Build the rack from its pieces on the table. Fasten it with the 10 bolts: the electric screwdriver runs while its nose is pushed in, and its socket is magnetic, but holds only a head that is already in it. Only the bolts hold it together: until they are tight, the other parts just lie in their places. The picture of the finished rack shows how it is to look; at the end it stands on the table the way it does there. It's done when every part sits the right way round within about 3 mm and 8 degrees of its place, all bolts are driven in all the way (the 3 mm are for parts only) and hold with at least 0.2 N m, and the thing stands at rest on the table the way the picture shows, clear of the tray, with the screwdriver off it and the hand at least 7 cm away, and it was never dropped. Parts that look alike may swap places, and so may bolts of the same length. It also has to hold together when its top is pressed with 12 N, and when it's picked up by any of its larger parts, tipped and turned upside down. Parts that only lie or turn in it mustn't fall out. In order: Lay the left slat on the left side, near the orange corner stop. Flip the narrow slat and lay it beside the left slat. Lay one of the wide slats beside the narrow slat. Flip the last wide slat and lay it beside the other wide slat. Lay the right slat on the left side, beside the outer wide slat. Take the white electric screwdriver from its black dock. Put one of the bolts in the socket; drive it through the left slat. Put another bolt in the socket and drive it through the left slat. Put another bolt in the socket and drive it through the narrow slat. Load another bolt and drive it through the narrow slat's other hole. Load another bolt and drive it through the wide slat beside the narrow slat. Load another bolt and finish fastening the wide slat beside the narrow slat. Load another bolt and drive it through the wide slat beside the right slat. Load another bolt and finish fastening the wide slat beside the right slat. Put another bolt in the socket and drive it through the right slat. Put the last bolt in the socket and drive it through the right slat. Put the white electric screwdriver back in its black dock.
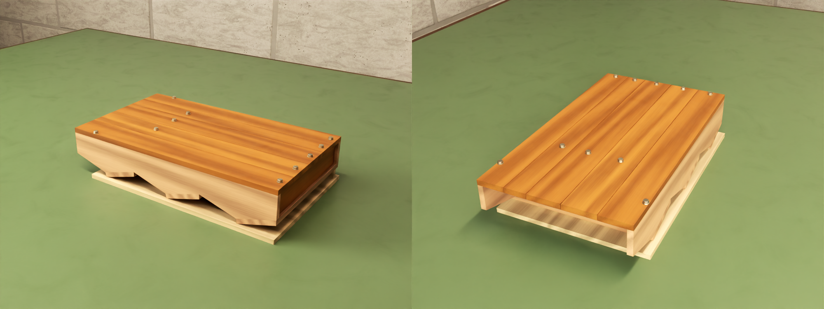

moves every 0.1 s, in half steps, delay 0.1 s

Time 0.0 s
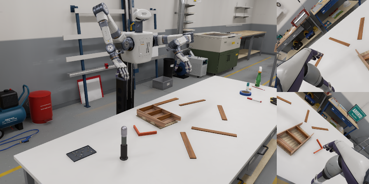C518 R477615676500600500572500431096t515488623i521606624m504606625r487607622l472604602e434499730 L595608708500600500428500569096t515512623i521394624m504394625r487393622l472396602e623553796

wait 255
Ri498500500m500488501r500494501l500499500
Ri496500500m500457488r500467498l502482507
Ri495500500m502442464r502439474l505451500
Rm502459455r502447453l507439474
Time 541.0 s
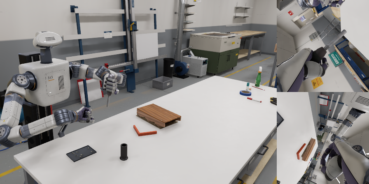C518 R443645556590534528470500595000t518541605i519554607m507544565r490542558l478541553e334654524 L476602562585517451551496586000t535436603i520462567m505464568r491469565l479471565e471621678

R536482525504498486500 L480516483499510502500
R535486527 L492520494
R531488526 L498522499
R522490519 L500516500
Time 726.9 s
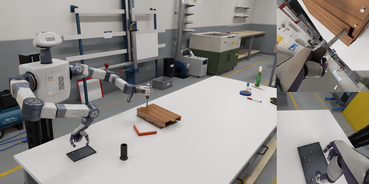C518 R420686555518597483403521513043t515507619i515586619m506544574r490540566l478539560e371615522 L533651708548509588415480548000t535436603i521461566m505463567r491469564l478470563e445632744

L494498495
L491498492l499489484
hold
L500498500i500494492
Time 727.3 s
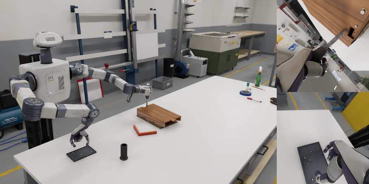C518 R421686555518597483403521513043t515507619i515586619m506544574r490540566l478539560e371615522 L533651707548509588415480548000t535436603i521461566m506463567r491469564l478471563e445632744

L507498504
L510498505
Ll500489484
L500498500
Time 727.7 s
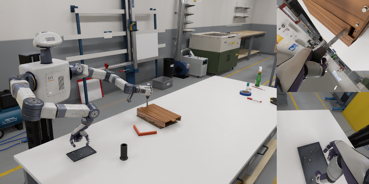C518 R420686555518597483403521513043t515507619i515586619m506544574r490540566l478539560e371615522 L534651708548509587415480548000t535436603i520461566m506463567r491469564l478471563e445632744

L493496496
L491498492
hold
L501500498
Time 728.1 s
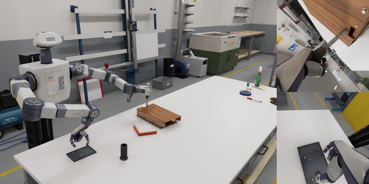C518 R421686555518597483403521513043t515507619i515586619m506544574r490540566l478539560e371615522 L533651707548509588415480548000t535436603i520461566m506463567r491469564l479470563e445632744

L507498504
L508498506l499489485
L499498504
L495498504
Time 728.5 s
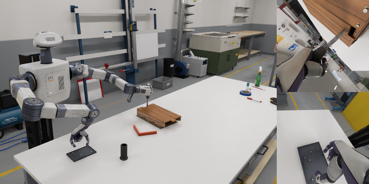C518 R420686555518597483403521513043t515507619i515586619m506544574r490540566l478539560e371615522 L534651707548509587415480548000t535436603i520461566m506463567r491469564l479470563e445632744

hold
L498500501m499493493
hold
L499498498500500500500
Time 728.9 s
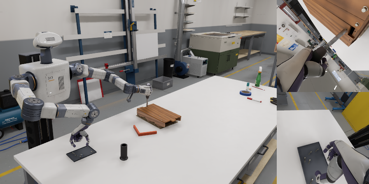C518 R420686555518597483403521513043t515507619i515586619m506544574r490540566l478539560e371615522 L533651708547509588415481548000t535436603i520461566m505463567r491469564l479470563e445632744

hold
Li500494493
hold
hold
hold
Lm500492494
hold
hold
Li500494492
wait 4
L500500500
hold
hold
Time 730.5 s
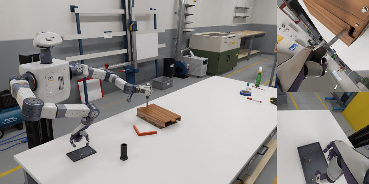C518 R420686555518597483403521513043t515507619i515586619m506544574r490540566l478539560e371615522 L533651707548509588415480548000t535436603i520461566m505463567r491469564l479470563e445632744

hold
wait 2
L498498499
L496500495
L496502493
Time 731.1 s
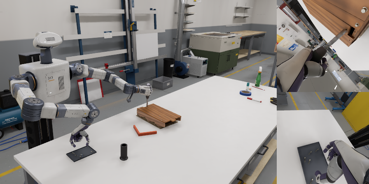C518 R420686555518597483403521513043t515507619i515586619m506544574r490540566l478539560e371615522 L533651707548509588415480548000t535436603i520461566m505463567r491469564l479470563e445632744

L496502493
L501500498
L507498504
L512498505m499493493
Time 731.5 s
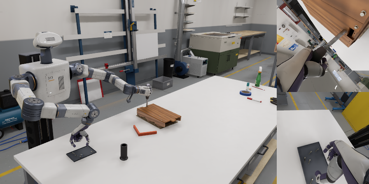C518 R420686555518597483403521513043t515507619i515586619m506544574r490540566l478539560e371615522 L533652707548508588415480548000t535436603i520461566m505463567r491469564l479470563e445633744

hold
L500496500
L493496496
L490498493
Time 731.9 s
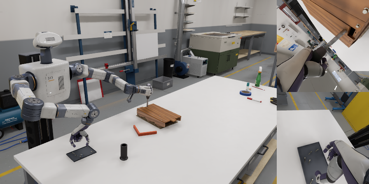C518 R420686555518597483403521513043t515507619i515586619m506544574r490540566l478539560e371615522 L534651707548509587415480548000t535436603i520461566m505463566r491469564l478470563e445633744

hold
L499498498
L507498504i501494492
L510498505m500492494
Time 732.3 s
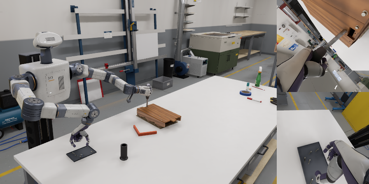C518 R420686555518597483403521513043t515507619i515586619m506544574r490540566l478539560e371615522 L533651706548508588415480548000t535436603i520461566m505463566r491469564l479470563e445633744

L507498504
L500498500
L494498495
L491498492
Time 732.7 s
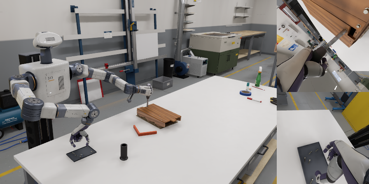C518 R420686555518597483403521513043t515507619i515586619m506544574r490540566l478539560e371615522 L534651707548509587415480548000t535436603i520461566m505463567r491469564l479470563e445633743

Li500494492
L499498498r498490491
L507500502
L509500504
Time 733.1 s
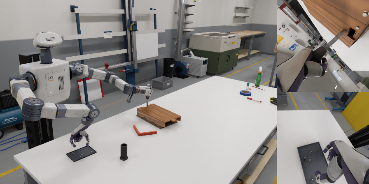C518 R420686555518597483403521513043t515507619i515586619m506544574r490540566l478539560e371615522 L533651706548508588415480548000t535436603i520461566m505463567r491469564l479470563e445634743

L504498501
L498498499
L498498499
hold
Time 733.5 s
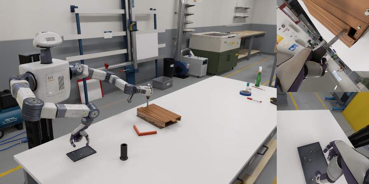C518 R420686555518597483403521513043t515507619i515586619m506544574r490540566l478539560e371615522 L534651706548509588415480548000t535436603i520461566m505463567r491469564l478470563e445634743

hold
Lm500493493
hold
hold
hold
hold
Lr499490491
hold
hold
hold
hold
hold
hold
Lm500492494
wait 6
Lm499492493
L498498501
L496498501e499488504
L494498502
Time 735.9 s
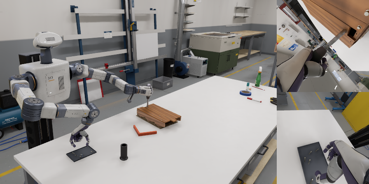C518 R420686555518597483403521513043t515507619i515586619m506544574r490540566l478539560e371615522 L534651706548509588415480548000t535436603i520461566m505463567r491469564l479470563e445633743

L496498501
hold
hold
hold
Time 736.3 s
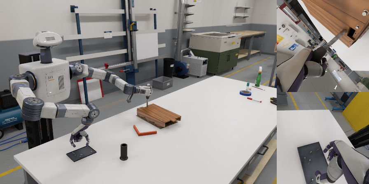C518 R420686555518597483403521513043t515507619i515586619m506544574r490540566l478539560e371614522 L533651706548508588415480548000t535436603i520461566m505463567r491469564l479470563e445632743

hold
hold
hold
hold
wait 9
